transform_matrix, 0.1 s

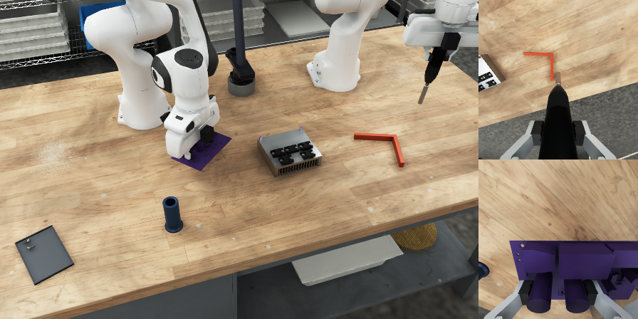R 375 -256 99, 0 -1 -100, -66 75 -1, 57. L 479 382 331, 1 0 -100, 34 94 0, 34. Camera 1307 -427 917, -70 22 -68, 30 95 0
right matrix: -0.749 -0.663 0.004 0.375 -0.663 0.749 -0.008 -0.256 0.002 -0.008 -1.000 0.099; gripper: 0.057
left matrix: -0.941 0.337 0.006 0.479 0.337 0.941 0.003 0.382 -0.005 0.005 -1.000 0.331; gripper: 0.034

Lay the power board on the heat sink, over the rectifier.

right matrix: -0.835 -0.551 0.001 0.364 -0.551 0.835 -0.003 -0.206 0.001 -0.003 -1.000 0.103; gripper: 0.047
left matrix: -0.941 0.337 0.006 0.480 0.337 0.941 0.003 0.382 -0.005 0.005 -1.000 0.332; gripper: 0.000
